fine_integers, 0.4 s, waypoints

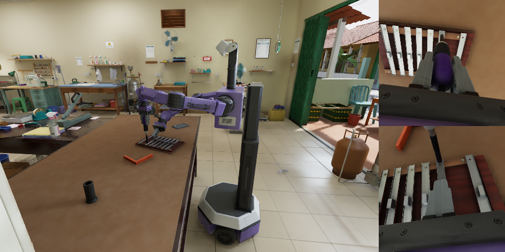R 584 175 56, 13 84 -53, 99 -15 0, 0. L 595 259 189, 0 -1 -100, 97 -23 1, 30. Base. Camera -65 1325 581, 29 -90 -33, -95 -30 0
58404,17520,5647,-17409,-15021,-9717,0,59516,25870,18900,24560,19390,-72,3048,0,0,0

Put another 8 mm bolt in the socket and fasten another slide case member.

58361,17512,5651,-17407,-15025,-9717,0,59376,25803,18465,24524,19336,-88,0,0,-1,6
